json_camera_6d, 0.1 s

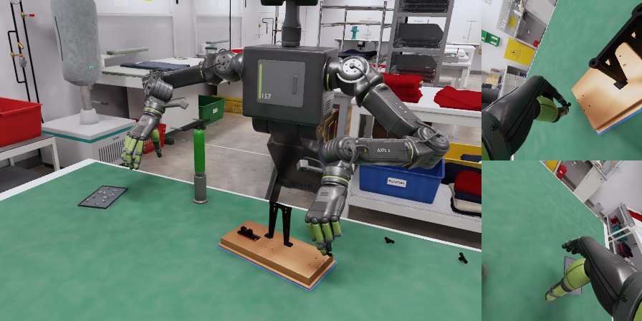R -292 -3 1191, -1 94 35, -46 31 -83, 96, tips 15 -12 123, 21 106 124, 4 106 125, -13 107 122, -28 104 102. L 191 195 852, 21 96 16, 68 -26 69, 0, tips 15 -39 124, 16 -55 126, 6 -44 67, -10 -41 59, -21 -41 53. Base. Camera 562, 1 -93 -36
{"right": {"position": [-0.292, -0.003, 1.191], "rotation": [0.889, 0.171, -0.424, -0.457, 0.309, -0.834], "gripper": 0.096, "thumb": [0.015, -0.012, 0.123], "index": [0.021, 0.106, 0.124], "middle": [0.004, 0.106, 0.125], "ring": [-0.013, 0.107, 0.122], "little": [-0.028, 0.104, 0.102]}, "left": {"position": [0.191, 0.195, 0.852], "rotation": [-0.704, 0.041, 0.709, 0.678, -0.259, 0.688], "gripper": 0.000, "thumb": [0.015, -0.039, 0.124], "index": [0.016, -0.055, 0.126], "middle": [0.006, -0.044, 0.067], "ring": [-0.010, -0.041, 0.059], "little": [-0.021, -0.041, 0.053]}, "base": [0.000, 0.000, 0.000]}

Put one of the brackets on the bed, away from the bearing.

{"right": {"position": [-0.292, -0.002, 1.191], "rotation": [0.889, 0.171, -0.424, -0.457, 0.309, -0.834], "gripper": 0.096, "thumb": [0.015, -0.012, 0.123], "index": [0.021, 0.106, 0.124], "middle": [0.004, 0.106, 0.125], "ring": [-0.013, 0.107, 0.122], "little": [-0.028, 0.104, 0.102]}, "left": {"position": [0.168, 0.198, 0.858], "rotation": [-0.762, 0.072, 0.643, 0.604, -0.278, 0.747], "gripper": 0.000, "thumb": [0.016, -0.047, 0.122], "index": [0.017, -0.048, 0.124], "middle": [0.006, -0.044, 0.066], "ring": [-0.010, -0.041, 0.059], "little": [-0.021, -0.041, 0.053]}, "base": [0.000, 0.000, 0.000]}
